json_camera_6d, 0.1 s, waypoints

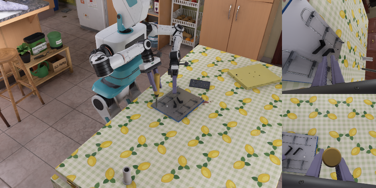R 95 -37 1527, 30 89 33, -71 44 -55, 31. L 227 -16 1784, -2 97 -24, -7 -24 -97, 11. Base. Camera 1153, -2 -79 -61
{"right": {"position": [0.095, -0.037, 1.527], "rotation": [0.641, 0.063, -0.765, -0.705, 0.442, -0.555], "gripper": 0.031}, "left": {"position": [0.227, -0.016, 1.784], "rotation": [0.998, 0.008, -0.069, -0.065, -0.238, -0.969], "gripper": 0.011}, "base": [0.000, 0.000, 0.000]}

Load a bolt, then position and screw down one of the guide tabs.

{"right": {"position": [0.095, -0.038, 1.526], "rotation": [0.654, 0.059, -0.754, -0.692, 0.447, -0.566], "gripper": 0.000}, "left": {"position": [0.223, -0.016, 1.784], "rotation": [0.940, -0.088, -0.331, -0.342, -0.188, -0.921], "gripper": 0.015}, "base": [0.000, 0.000, 0.000]}
